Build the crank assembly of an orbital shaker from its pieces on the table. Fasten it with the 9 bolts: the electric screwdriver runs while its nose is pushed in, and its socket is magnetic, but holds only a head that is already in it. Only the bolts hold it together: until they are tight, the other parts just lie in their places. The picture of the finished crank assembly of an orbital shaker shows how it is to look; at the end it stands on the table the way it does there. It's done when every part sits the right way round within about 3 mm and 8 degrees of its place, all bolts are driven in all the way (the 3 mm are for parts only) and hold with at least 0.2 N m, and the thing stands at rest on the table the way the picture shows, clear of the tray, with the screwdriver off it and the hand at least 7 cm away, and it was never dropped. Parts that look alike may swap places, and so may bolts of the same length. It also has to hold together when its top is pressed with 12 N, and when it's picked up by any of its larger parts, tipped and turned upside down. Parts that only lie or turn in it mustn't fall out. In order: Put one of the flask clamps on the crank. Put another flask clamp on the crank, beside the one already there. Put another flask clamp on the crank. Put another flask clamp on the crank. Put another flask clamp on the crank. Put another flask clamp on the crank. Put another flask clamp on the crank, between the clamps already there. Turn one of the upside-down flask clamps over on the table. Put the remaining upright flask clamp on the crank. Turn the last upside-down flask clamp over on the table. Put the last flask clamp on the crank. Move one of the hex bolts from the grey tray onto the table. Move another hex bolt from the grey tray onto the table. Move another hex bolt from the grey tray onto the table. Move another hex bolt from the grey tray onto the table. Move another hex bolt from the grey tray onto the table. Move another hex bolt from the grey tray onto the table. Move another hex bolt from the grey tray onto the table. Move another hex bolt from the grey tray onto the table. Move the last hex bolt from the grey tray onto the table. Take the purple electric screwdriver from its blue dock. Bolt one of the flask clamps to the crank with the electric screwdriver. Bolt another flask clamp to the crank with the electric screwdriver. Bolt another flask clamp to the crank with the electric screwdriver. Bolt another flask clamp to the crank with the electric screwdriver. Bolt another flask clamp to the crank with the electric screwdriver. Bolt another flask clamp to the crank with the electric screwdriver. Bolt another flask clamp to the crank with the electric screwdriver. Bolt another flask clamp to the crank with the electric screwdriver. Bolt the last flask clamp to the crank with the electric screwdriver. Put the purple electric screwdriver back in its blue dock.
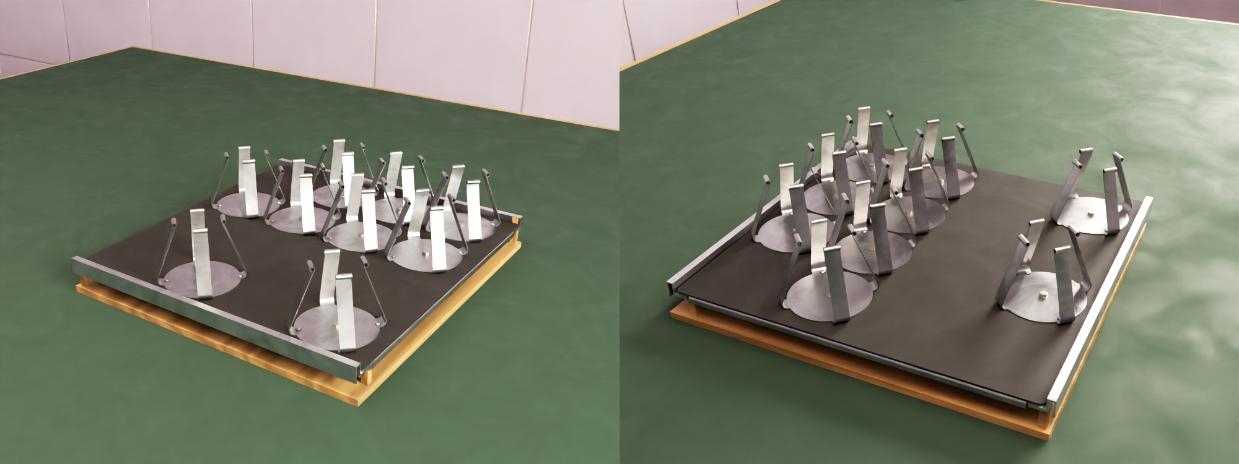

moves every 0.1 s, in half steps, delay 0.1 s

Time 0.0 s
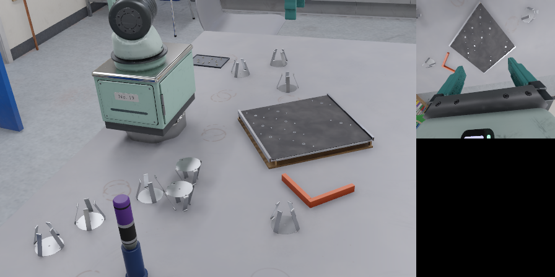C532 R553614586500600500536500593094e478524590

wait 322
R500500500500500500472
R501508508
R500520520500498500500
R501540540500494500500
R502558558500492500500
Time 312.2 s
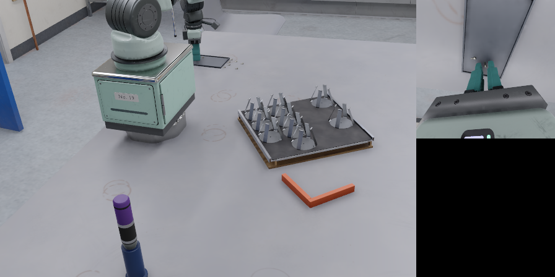C532 R477703727500600500498500400014e498595665

hold
R500500500
R500500500500498500486
hold
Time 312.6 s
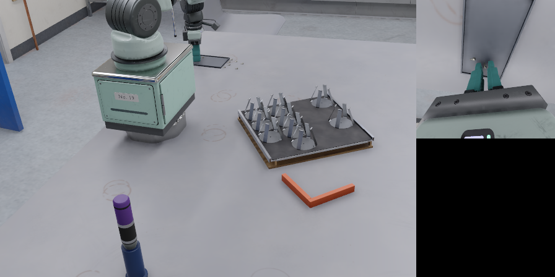C532 R477703727500600500498500400013e498595665

hold
hold
R500496500
R500486500
R500480502
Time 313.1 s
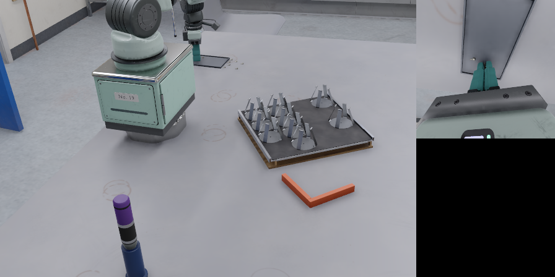C532 R477703727500600500499500400006e498595665

R500482502
R500488500
hold
hold
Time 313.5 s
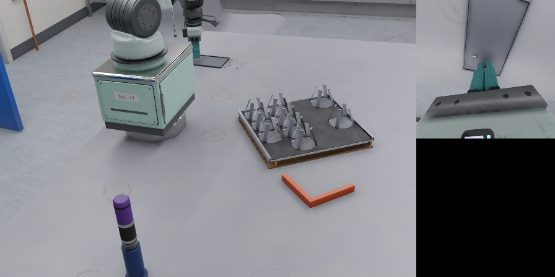C532 R477699727500600500499500400006e498593664

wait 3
R500500500500502500500
R506500500500512500500
R512500497500524500500
R522500494500542500500
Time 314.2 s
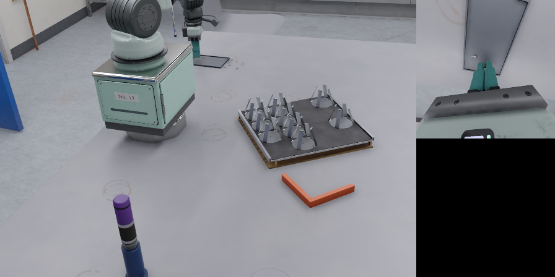C532 R478699727500600500493500400006e499592664

R528500494500558500500
R534500493500572500500
R538502493500580500500
R536500493500580500500e508494493
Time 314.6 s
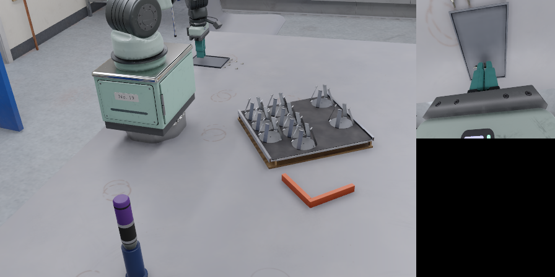C532 R484699726500600500452500412006e499590663

R536500493500580500500
R535500491500580500500
R535500491500580500500
R535498491500578500500
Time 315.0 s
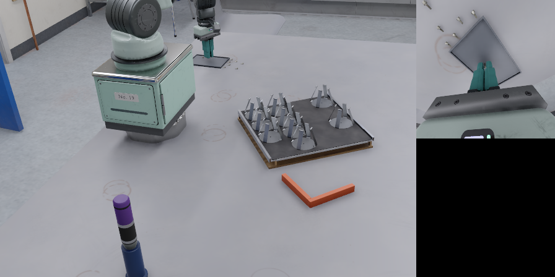C532 R491699724500600500412500452006e500588662

R537498491500580500500
R538498493500580500500
R536500493500580500500
R535500491500580500500
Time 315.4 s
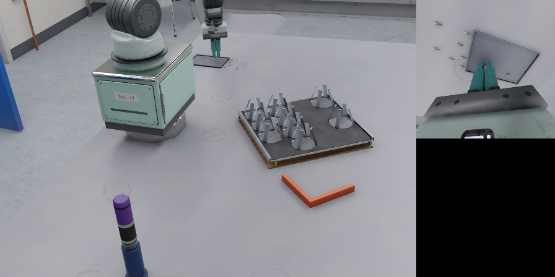C532 R498699723500600500400500500006e500587661

R537498491500578500500
R540496493500580500500
R540498493500580500500
R537500491500580500500e506500496
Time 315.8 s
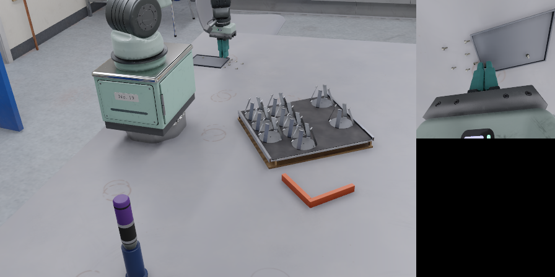C532 R506699721500600500420500560006e499585661

R539502491500582500500
R537504491500582500500
R537502491500580500500
R537500491500580500500
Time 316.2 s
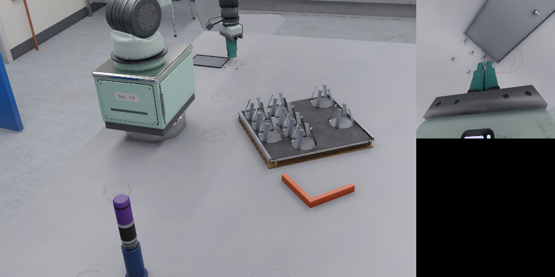C532 R514699719500600500465500594006e500586661

R538498493500578500500
R534500493500574498500
R531502492500570498500
R524508494502552500500
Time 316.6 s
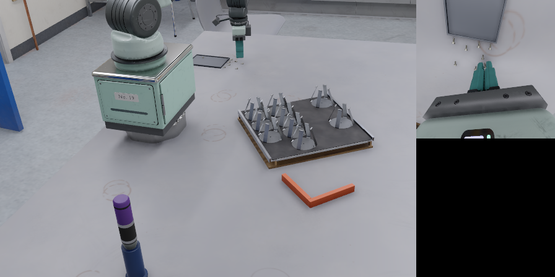C532 R521699718500600500520500598006e499586662

R516514497502534500500
R508518499500518500500
R502518502
R502516500
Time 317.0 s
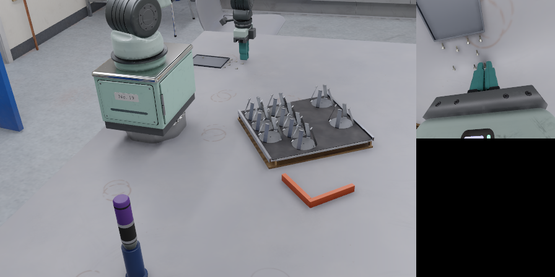C532 R524701717500600500540500591006e499588662

R500510498500500500500
R500504500
R500502500
hold
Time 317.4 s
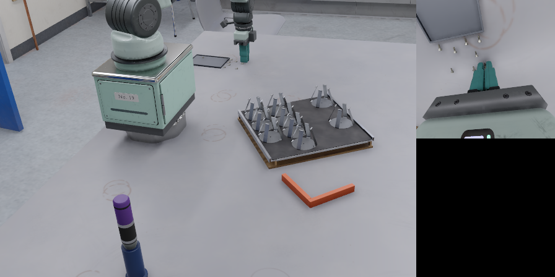C532 R525704717500600500541500591006e499590663

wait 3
R500500500500500500514
R500500500500500500505
hold
hold
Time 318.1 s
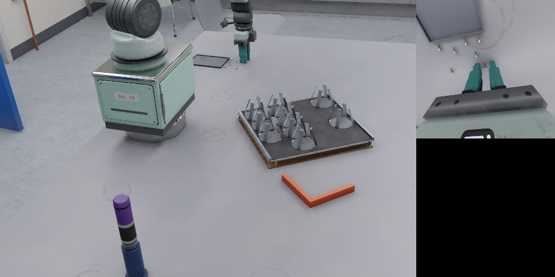C532 R525704717500600500541500591013e499590663

hold
R500490500
R498476500500498500513
R490472503500486500500
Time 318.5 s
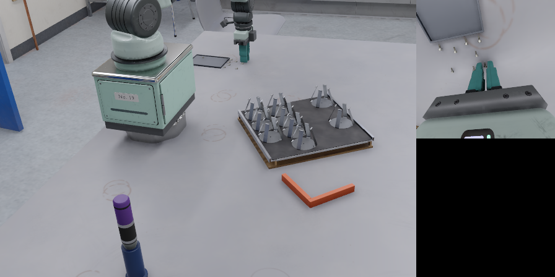C532 R525702717500600500541500591011e499588662

R480480506500470500500
R467490511500452500500
R455494514500438500500
R447496516500428500500
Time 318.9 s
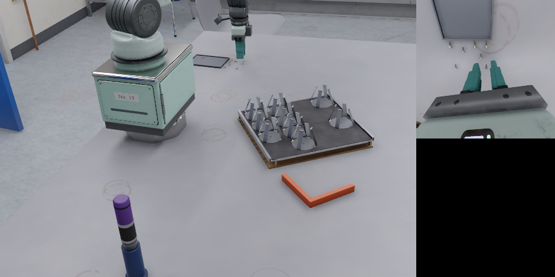C532 R520699718500600500517500598024e498585662

R445496516500424500500e496496502
R447496518500424500500
R447496516498424500500
R445496516500424500500
